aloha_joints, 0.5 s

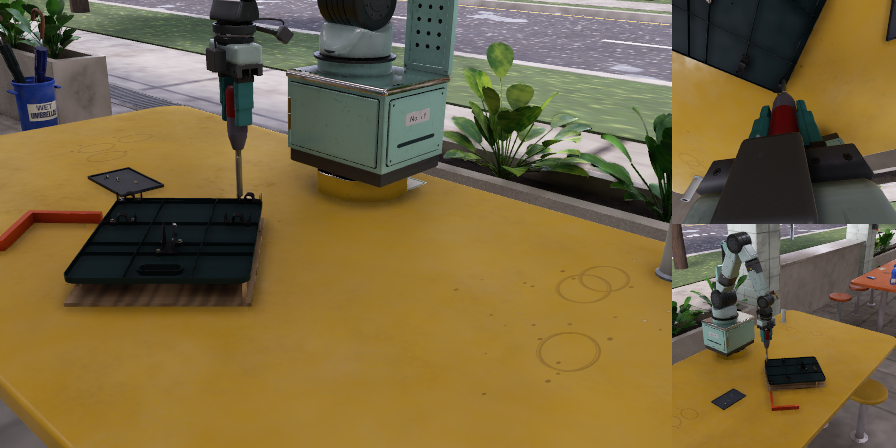R joints 6 20 9 139 -8 21 20, 314 -20 201, 1 0 -100, -18 -98 0, 35. Camera 1030 854 479, -69 -61 -39, -67 74 2
[0.108, 0.348, 0.155, 2.419, -0.145, 0.374, 0.354, 0.38]

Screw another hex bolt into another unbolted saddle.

[0.105, 0.353, 0.153, 2.420, -0.148, 0.368, 0.357, 0.27]
